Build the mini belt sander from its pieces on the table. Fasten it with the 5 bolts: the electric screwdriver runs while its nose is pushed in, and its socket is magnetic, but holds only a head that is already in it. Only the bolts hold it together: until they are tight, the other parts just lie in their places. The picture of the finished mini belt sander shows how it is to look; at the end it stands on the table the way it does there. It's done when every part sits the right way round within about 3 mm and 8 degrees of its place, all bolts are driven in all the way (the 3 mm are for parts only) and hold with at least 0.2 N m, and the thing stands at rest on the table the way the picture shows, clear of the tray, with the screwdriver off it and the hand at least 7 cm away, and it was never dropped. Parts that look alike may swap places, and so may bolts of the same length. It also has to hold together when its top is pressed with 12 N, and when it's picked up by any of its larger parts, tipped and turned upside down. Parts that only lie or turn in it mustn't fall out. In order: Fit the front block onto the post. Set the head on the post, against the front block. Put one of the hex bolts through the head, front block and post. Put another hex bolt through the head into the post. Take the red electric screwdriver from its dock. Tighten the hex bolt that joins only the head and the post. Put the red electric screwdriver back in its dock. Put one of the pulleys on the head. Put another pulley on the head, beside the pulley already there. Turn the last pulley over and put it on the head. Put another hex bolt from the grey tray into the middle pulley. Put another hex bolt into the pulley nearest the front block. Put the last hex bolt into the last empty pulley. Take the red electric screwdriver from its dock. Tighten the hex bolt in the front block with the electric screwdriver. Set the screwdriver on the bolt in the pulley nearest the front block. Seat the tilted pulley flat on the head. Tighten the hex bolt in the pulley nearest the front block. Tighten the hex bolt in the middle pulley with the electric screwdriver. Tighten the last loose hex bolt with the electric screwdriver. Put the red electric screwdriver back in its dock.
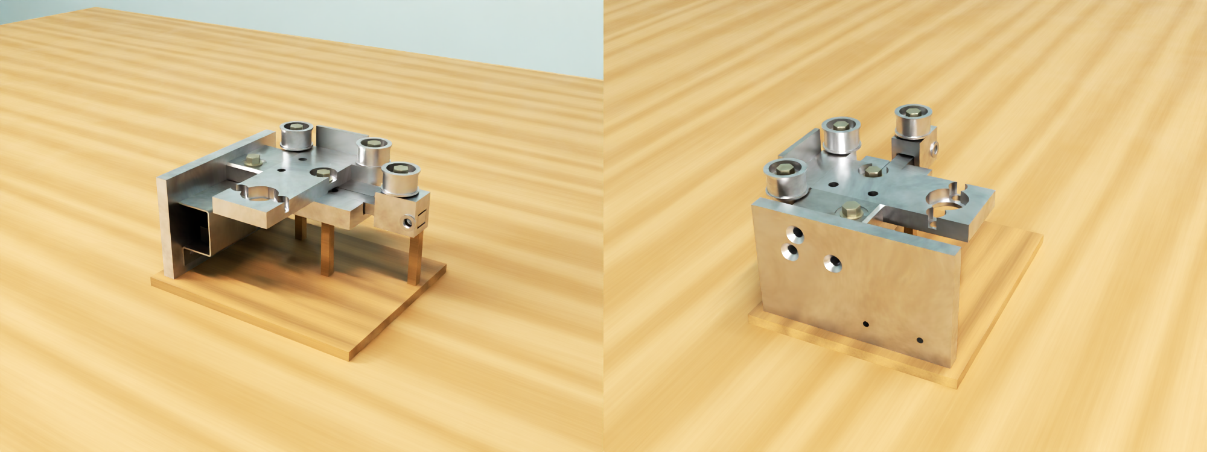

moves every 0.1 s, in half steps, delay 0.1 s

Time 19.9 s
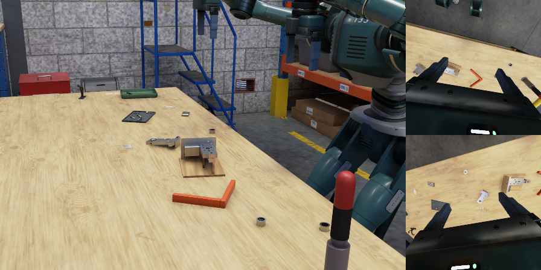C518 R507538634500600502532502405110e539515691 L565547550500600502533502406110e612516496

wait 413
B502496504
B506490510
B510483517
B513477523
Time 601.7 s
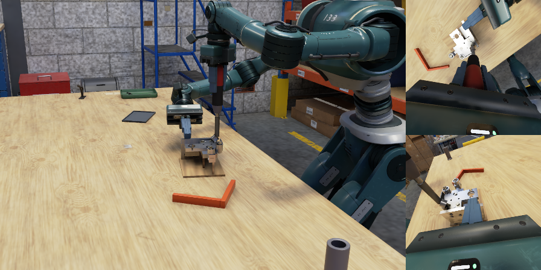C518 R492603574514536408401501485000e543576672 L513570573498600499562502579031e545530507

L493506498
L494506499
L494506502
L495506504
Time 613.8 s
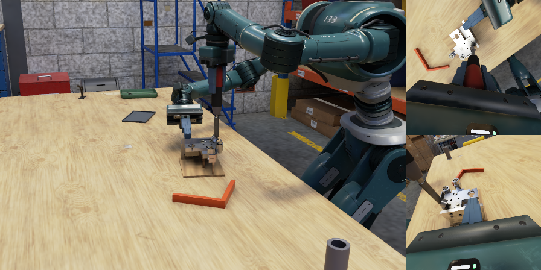C518 R492603574514536408401500485000e542576672 L512570573499600499562501579031e545533508

hold
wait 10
Le500522500
Re501500502
L497512500
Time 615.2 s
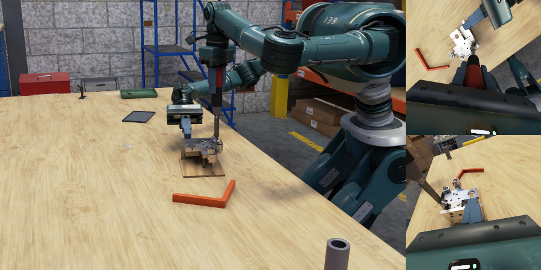C518 R492603574514536408401500485000e542577673 L512570573499600499562501579031e545534509

L497498500
L497482500e500474497
Re501500502 L497482500
Le500484497
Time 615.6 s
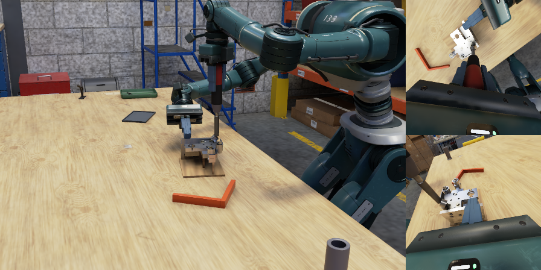C518 R492603574514536408401501485000e543576672 L512568573499600499562501579031e545532509

Re500506503
Le502492499
Re498508504
hold
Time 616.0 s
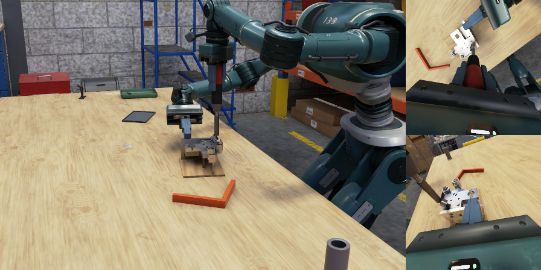C518 R492603574514536408401501485000e542577673 L512568573499600499562501579031e545530508

hold
hold
L500498500
hold
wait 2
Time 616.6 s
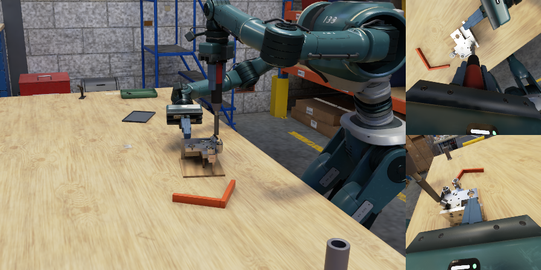C518 R492603574514536408401501485000e542576673 L512568573499600499562501579031e545529508

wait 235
L500496500
L498492501
L498484501e501480502
L498476501e501468502
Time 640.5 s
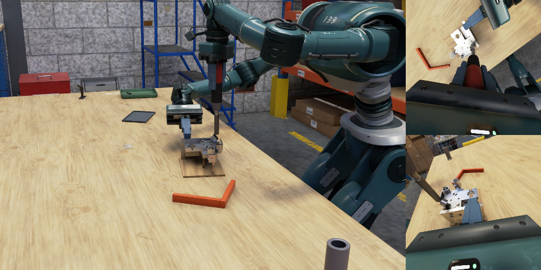C518 R492603574514536408401501485000e542576673 L512567573499600499562501579031e545529508

L497466500e503460500
L497462500e504454502
L497468500
L498474501
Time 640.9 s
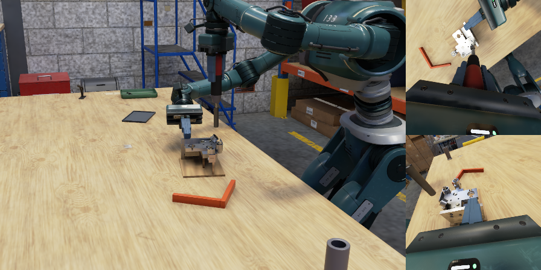C518 R492603574514536408401501485000e543576672 L512560573499600499562501579031e546520509

L498484501
hold
hold
hold
hold
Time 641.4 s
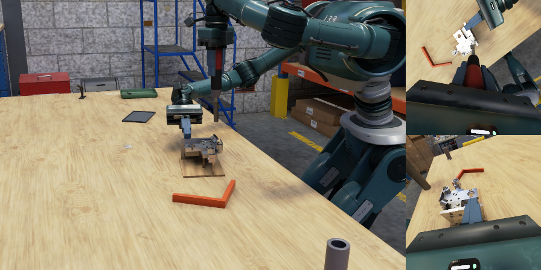C518 R492603574514536408401501485000e542576672 L511558573499600499562501579031e545519509

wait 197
R501504502 L500496500
R500494503 L500492500
R499480508 L500484497e504486499
R497458522 L502474489500496500500e511470495
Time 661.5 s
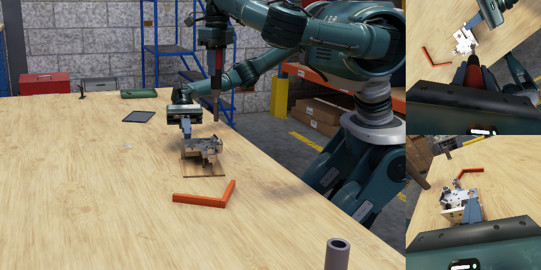C518 R492602575514537408401501485000e542575674 L511557573499600499562501579031e546518509

R500452530506496505540 L501472474500492500500e517468483
R512460523519486519500 L500482453500486500500
R525480511531476529500 L499496438500480500500
R532494499539472536500 L501504430500478500500
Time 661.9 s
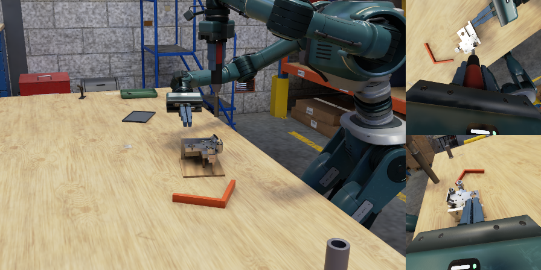C518 R494594579516546413403494479012e539568679 L511553566499600499556501583031e550515503

R531500495540472538500 L502504432500478500500
R531502492540470538500 L504504430500478500500
R530504490539470536500 L504504430500478500500
R528504491539470536500 L504504430500478500500
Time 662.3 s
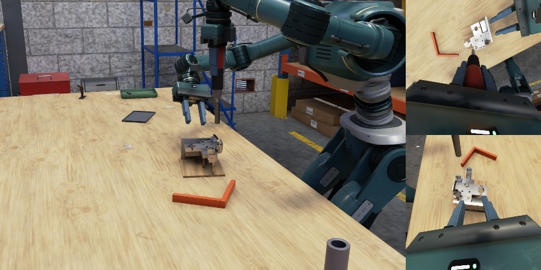C518 R501595578516573434413479455040e534558676 L512554552499600499542501591031e557517493

R527502493540470538500 L504506430500478500500
R524500492540472538500 L502506432499478498500e538504467
R525498489540472538500e481446454 L500506433497478500500
R526496491539472536500 L500502433498478501500
